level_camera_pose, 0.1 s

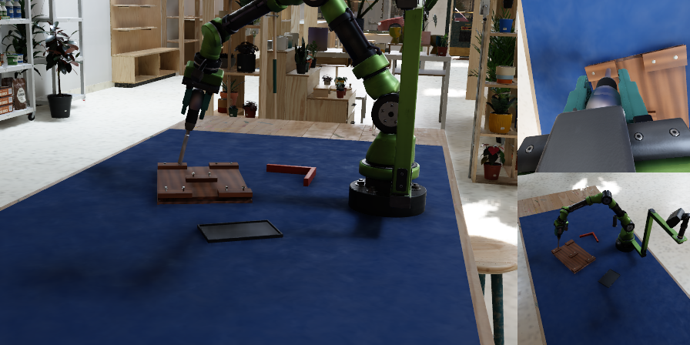R -162 270 1801, -27 93 26, 96 26 6, 37. Camera 434, 1 23 97, 100 -2 0
R459568700473593526596526506037

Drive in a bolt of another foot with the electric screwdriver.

R464569700461589525592538506000
